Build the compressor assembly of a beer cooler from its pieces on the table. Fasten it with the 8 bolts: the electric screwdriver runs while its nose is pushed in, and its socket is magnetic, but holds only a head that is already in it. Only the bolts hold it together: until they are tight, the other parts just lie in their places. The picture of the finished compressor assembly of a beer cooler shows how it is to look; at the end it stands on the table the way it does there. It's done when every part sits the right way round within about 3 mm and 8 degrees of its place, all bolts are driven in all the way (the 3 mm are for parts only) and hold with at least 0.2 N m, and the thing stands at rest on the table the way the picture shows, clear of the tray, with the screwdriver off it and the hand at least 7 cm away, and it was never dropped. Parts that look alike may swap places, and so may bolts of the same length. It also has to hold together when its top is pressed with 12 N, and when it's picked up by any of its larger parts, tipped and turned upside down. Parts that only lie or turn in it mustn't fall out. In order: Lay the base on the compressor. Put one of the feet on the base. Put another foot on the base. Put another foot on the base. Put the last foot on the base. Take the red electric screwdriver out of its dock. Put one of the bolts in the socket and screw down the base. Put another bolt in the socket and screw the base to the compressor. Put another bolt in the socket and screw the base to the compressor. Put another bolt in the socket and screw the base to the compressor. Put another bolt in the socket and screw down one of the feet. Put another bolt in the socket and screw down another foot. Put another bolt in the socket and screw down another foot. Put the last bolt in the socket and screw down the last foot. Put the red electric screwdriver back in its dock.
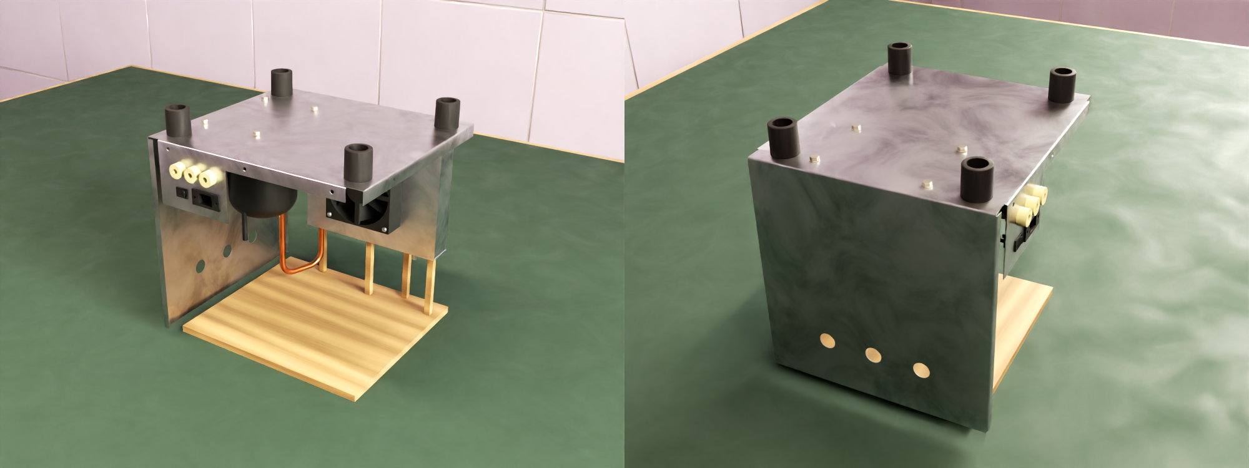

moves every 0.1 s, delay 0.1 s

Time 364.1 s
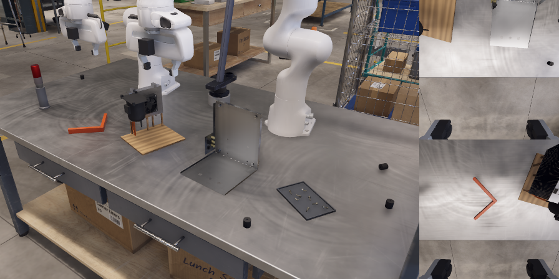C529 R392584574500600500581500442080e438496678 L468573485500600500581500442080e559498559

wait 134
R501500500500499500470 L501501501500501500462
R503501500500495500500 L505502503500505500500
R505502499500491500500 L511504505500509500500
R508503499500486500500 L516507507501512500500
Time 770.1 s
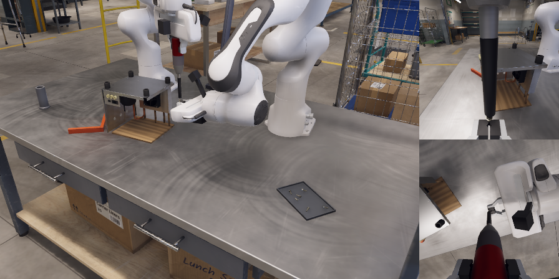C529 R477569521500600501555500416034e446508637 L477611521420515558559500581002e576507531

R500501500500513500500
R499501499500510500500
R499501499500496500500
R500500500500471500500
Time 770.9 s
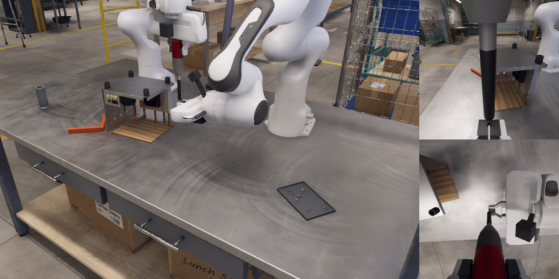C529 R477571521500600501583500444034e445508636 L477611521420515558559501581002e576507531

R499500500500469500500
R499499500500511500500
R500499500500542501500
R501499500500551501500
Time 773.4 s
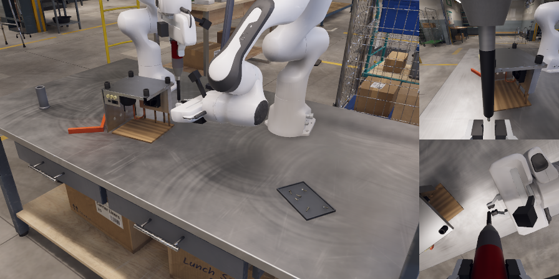C529 R477571521499600501545501411034e446508636 L477611521420515558559500581012e576507531

R500490500
R500492500
hold
hold
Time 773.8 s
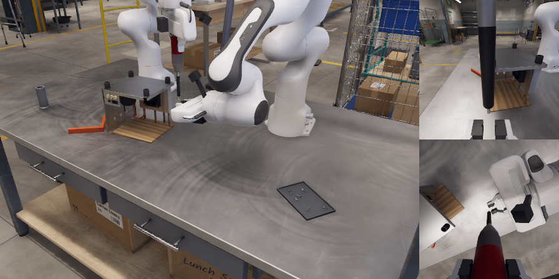C529 R477568521499600501545501411034e446508637 L477611521420515558559500581012e576507531

R500499500
hold
hold
hold
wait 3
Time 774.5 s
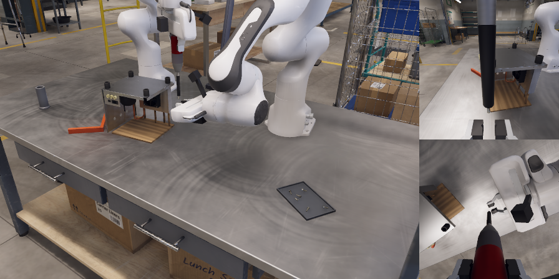C529 R477567521499600501545501411034e446508637 L477611521420515558559500581012e576507531

hold
hold
hold
hold
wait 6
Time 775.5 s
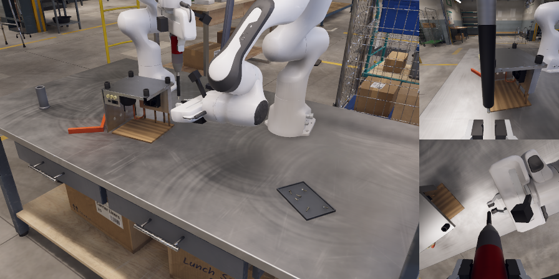C529 R477567521499600501545501411034e446508637 L477611521420515558559500581012e576507531

hold
hold
hold
hold
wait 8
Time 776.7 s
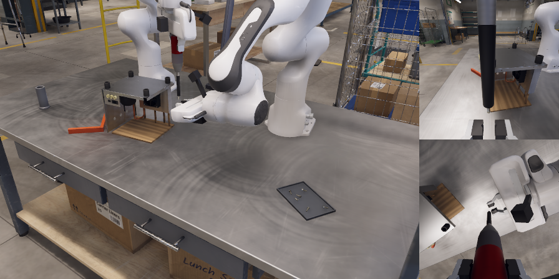C529 R477567521499600501545501411034e446508637 L477611521420515558559500581012e576507531

hold
hold
hold
hold
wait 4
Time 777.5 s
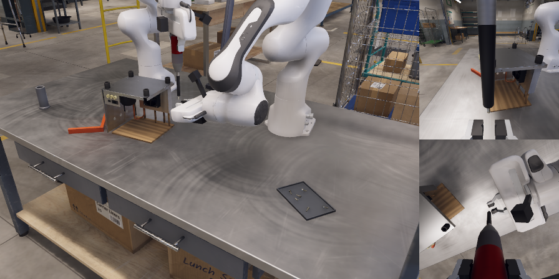C529 R477567521499600501545501411034e446508637 L477611521420515558559500581012e576507531

hold
hold
hold
hold
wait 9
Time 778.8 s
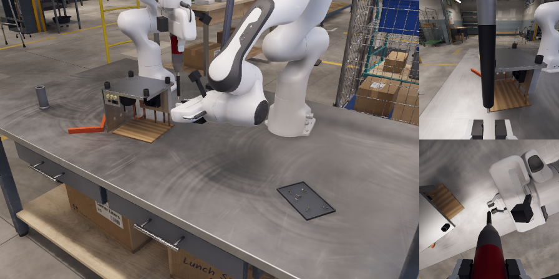C529 R477567521499600501545501411034e446508637 L477611521420515558559500581012e576507531

hold
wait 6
R499498501 L502500499
R496491503 L509499493499500500500
R490486508500498500500 L518500487497500500500
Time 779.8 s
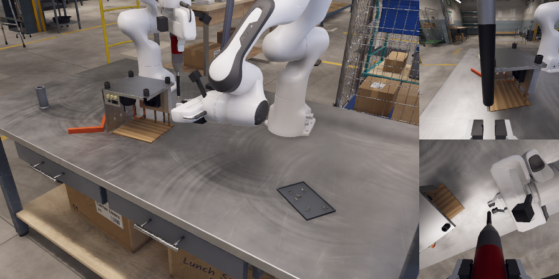C529 R476567522499600501545501411034e446508637 L477611521420515558559501581012e576506531

R478488518500494500500 L524504482491501499500
R467496529500491500500 L526509481485503498500
R460499534500490499500 L525511479482504497500
R459499535500490500500 L525512479482504497500
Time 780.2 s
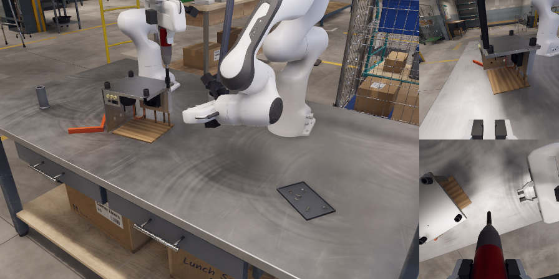C529 R466564531500600500554501416034e440503645 L488613513422526557561513578012e576504536

R458499534500490500500 L526512479482505497500
R460499533500490500500 L526512480482505496500
R459499533501490500500 L526512480482505496500
R460498533501489500500 L525512479483506496500
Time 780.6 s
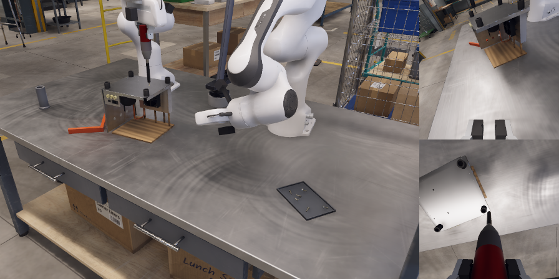C529 R448564546500600500566500425034e431497662 L499618504427544553567530568012e576502539

R459498533501490500500 L526512478483507496500
R460499533501490500500e480499534 L527512479483508496500
R463502532500491501500 L527512479484508496500
R469506527500493500500 L526511479484509495500
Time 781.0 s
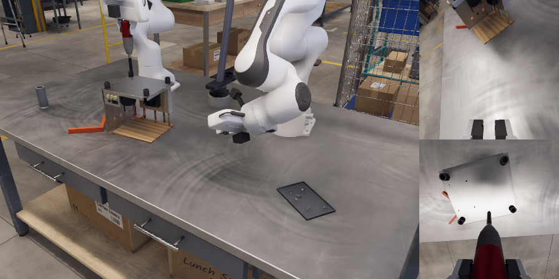C529 R431564560500600500578500437034e423495677 L510624495435560547575542551012e576502540

R482513516501496500500 L526511478484509495500e505501499
R494516506 L526511478484509495500
R500511501 L527512480485510494500
L526512481485511494500
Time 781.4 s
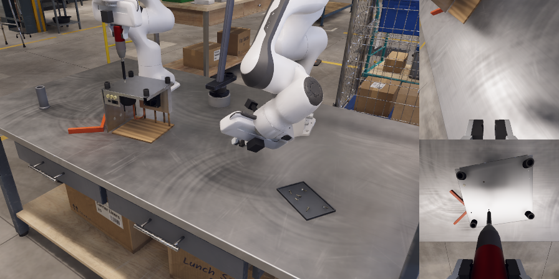C529 R425570567500600501581500441034e420496684 L522628485445574540584547529012e578502539

R500499499499499500500 L526512481485511494500
L527511480486511494500
R500499500500500500500 L527511479486511493500
L527511479487511493500
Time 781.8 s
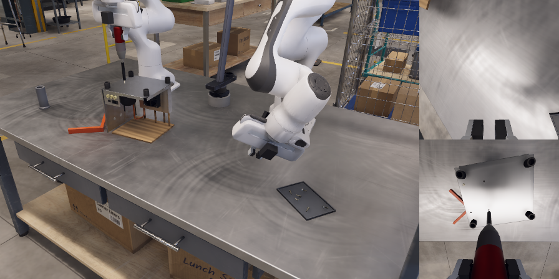C529 R424570566500600500581500442034e420496684 L533633476458585531590543504012e580503538

L526511479488512493500
L527511479488512493500
L526512479488513492500
L526512479488513492500e508507489
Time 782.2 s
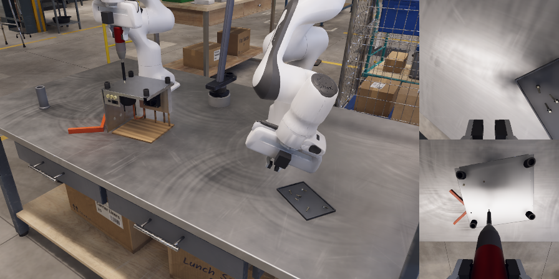C529 R425570567500600500581500442034e420496684 L545638467472594521592533480012e582505535

L526512479489513491500
L527511479490513491500
R500499500 L527511479490513491500
L528512479491513491500
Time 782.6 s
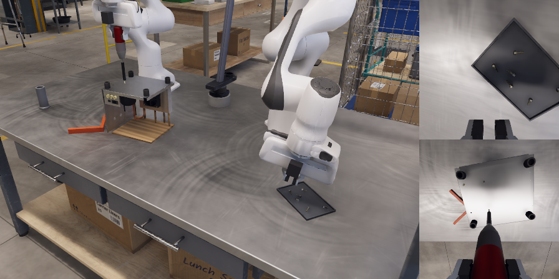C529 R425570567500600500581500442034e420496684 L557643457487599510589516457012e584508530

L525513481492512491500
L520515484494510492500
L511518491496506495500
L503519497
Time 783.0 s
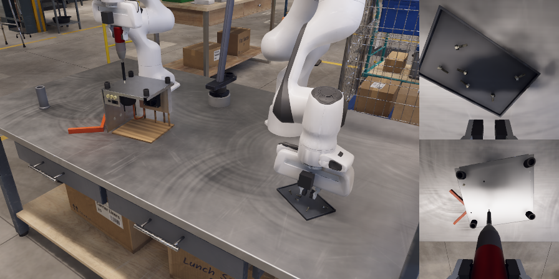C529 R425570567500600500581500442034e420496684 L566649450499600501581501442012e585512524

L500512500
hold
hold
hold
hold
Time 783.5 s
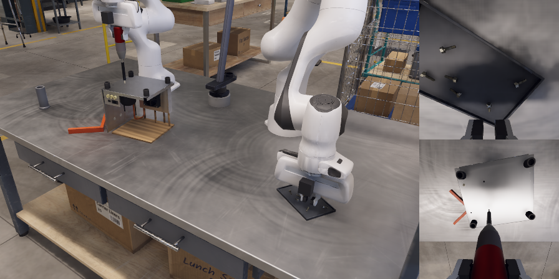C529 R425570567500600500581500442034e420496684 L567653449500600500581500442012e585515521

hold
hold
hold
hold
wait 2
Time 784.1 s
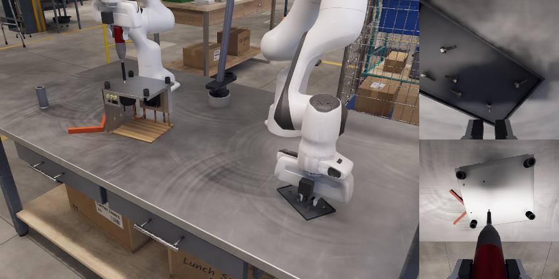C529 R425570567500600500581500442034e420496684 L567653450500600500581500442012e585515521

hold
hold
hold
hold
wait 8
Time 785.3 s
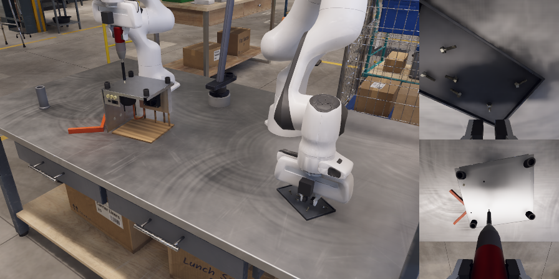C529 R425570567500600500581500442034e420496684 L567653450500600500581500442012e585515521

hold
hold
hold
hold
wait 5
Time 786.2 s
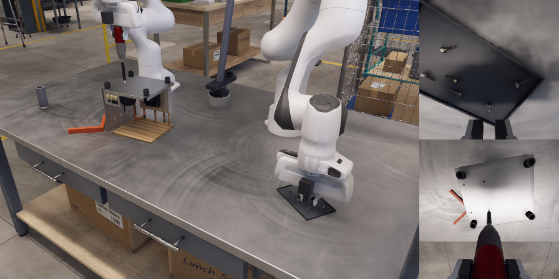C529 R425570567500600500581500442034e420496684 L567653450500600500581500442012e585515521

hold
hold
hold
hold
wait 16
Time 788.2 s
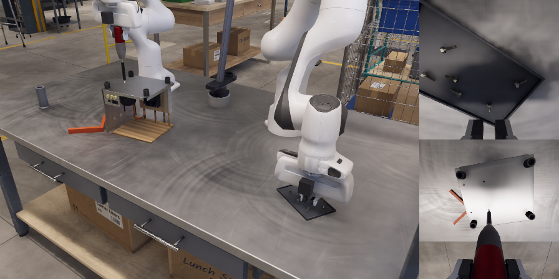C529 R425570567500600500581500442034e420496684 L567653450500600500581500442012e585515521

R500501499 L500503500500499500500
R499505499 L500510499500498500500
R499508499 L500515500500497500500
R499507500 L500512500500497500500
